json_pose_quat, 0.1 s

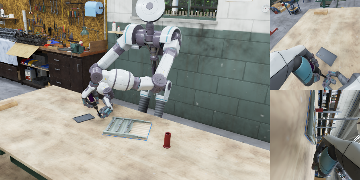R 676 -54 798, 84 -14 -53, 27 95 18, 0, tips 25 50 133, 28 66 135, 9 55 86. L 726 -68 923, -41 11 -90, -64 67 37, 23, tips 21 -30 153, 34 -72 154, 8 -75 154. Base. Camera 1921 1086 1608, -79 -52 -33, -56 83 3
{"right": {"position": [0.676, -0.054, 0.798], "rotation": [0.487, 0.164, 0.858, 0.012], "gripper": 0.000, "thumb": [0.025, 0.050, 0.133], "index": [0.028, 0.066, 0.135], "middle": [0.009, 0.055, 0.086]}, "left": {"position": [0.726, -0.068, 0.923], "rotation": [0.173, 0.383, -0.897, -0.134], "gripper": 0.023, "thumb": [0.021, -0.030, 0.153], "index": [0.034, -0.072, 0.154], "middle": [0.008, -0.075, 0.154]}, "base": [0.000, 0.000, 0.000]}

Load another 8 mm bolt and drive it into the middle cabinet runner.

{"right": {"position": [0.676, -0.053, 0.798], "thumb": [0.024, 0.054, 0.132], "index": [0.029, 0.064, 0.134], "middle": [0.009, 0.054, 0.086]}, "left": {"position": [0.727, -0.069, 0.923], "rotation": [0.182, 0.308, -0.926, -0.116], "gripper": 0.008, "thumb": [0.025, -0.066, 0.140], "index": [0.030, -0.055, 0.147], "middle": [0.008, -0.058, 0.146]}}
